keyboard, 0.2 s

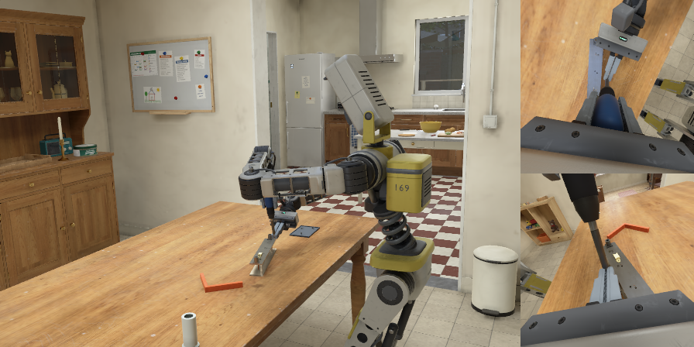R 36 615 1871, -39 42 -82, -90 0 43, 2. L 19 482 1833, 10 97 21, 94 -2 -34, 36. Base. Camera 1481, -1 19 98, 100 4 0

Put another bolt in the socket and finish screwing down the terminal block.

R> x2 L> r3 s1 x9
